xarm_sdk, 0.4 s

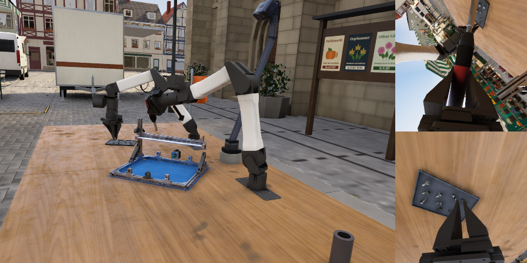R 461 -393 40, 4 2 -100, 96 28 4, 10. L 329 -180 212, 56 -80 -22, 55 56 -62, 31. Camera 655 1112 408, -39 -90 -21, -92 39 5
right.set_servo_cartesian([461.4, -393.4, 40.0, 177.6, -0.2, 106.5])
right.set_gripper_position(113)
left.set_servo_cartesian([328.7, -179.6, 212.1, -109.7, 48.8, -160.0])
left.set_gripper_position(352)

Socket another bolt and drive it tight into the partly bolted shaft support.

right.set_servo_cartesian([448.8, -401.6, 41.1, 179.9, 0.1, 105.6])
left.set_servo_cartesian([319.3, -182.9, 204.6, -110.8, 47.5, -161.2])
left.set_gripper_position(239)
